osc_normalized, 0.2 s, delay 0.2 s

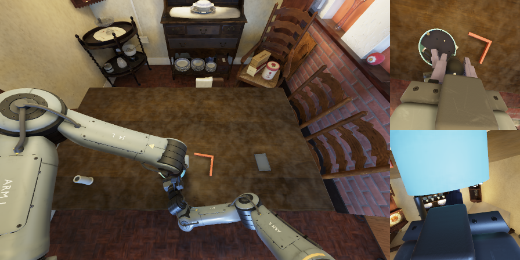R 390 144 111, 89 29 -34, -31 95 1, 0. L 396 73 258, 34 0 -94, 0 -100 0, 37. Base. Head 0 62. Camera 225 0 880, 47 0 -88, 0 -100 0

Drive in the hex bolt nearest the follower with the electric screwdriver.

[0.000, 0.000, 0.000, 0.000, 0.000, 0.000, 1.00, 0.003, 0.000, -0.010, 0.000, 0.000, 0.000, 0.43, 0.000, 0.000, 0.000, 0.000, 0.000]
